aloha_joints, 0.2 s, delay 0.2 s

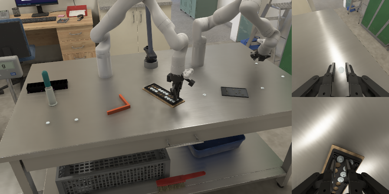R joints 36 50 -8 81 8 49 3, 483 30 42, 0 0 -100, 76 -65 0, 24. L joints -13 61 50 109 1 38 -107, 172 731 50, -65 29 -71, 41 91 0, 26. Camera 1579 -364 778, -82 17 -54, 21 98 -2
[-0.233, 1.058, 0.877, 1.905, 0.022, 0.657, -1.866, 0.30, 0.625, 0.874, -0.139, 1.422, 0.138, 0.858, 0.055, 0.28]

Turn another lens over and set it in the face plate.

[-0.233, 1.058, 0.877, 1.905, 0.022, 0.658, -1.866, 0.30, 0.626, 0.874, -0.139, 1.422, 0.138, 0.856, 0.054, 0.38]
